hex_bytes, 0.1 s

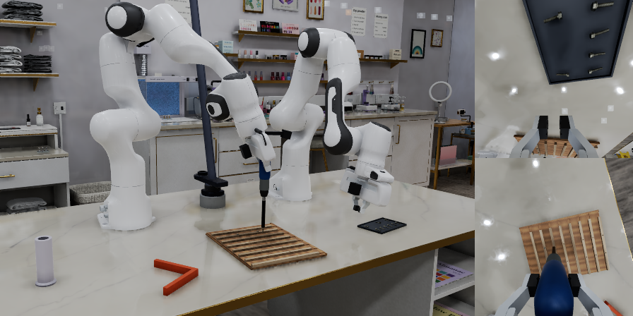R 86 273 1428, 33 94 9, 24 1 -97, 34. L 410 438 1560, -21 98 -4, 47 6 -88, 14. Camera 509, 0 17 98, 100 -1 0

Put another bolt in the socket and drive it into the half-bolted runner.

800800800800800800FED8807D07FA80486D9E6D42
